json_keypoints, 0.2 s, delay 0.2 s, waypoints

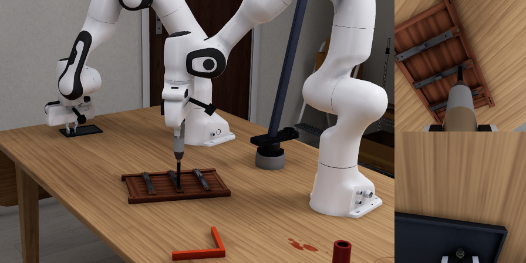R 440 -679 15, 0 1 -100, 100 8 0, 2. L 400 43 209, -1 1 -100, 71 71 0, 32. Camera 1359 1529 774, -54 -78 -31, -83 56 2
{"right": {"points": [439.7, -679.8, 135.1, 429.1, -679.7, 15.0, 450.8, -678.0, 15.1]}, "left": {"points": [401.2, 42.3, 329.0, 418.8, 61.5, 209.0, 381.8, 24.7, 209.1]}}

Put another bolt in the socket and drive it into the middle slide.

{"right": {"points": [439.6, -679.7, 134.7, 429.9, -679.6, 14.7, 449.9, -678.1, 14.8]}, "left": {"points": [400.2, 42.6, 326.1, 406.0, 50.7, 206.1, 391.8, 36.6, 206.1]}}
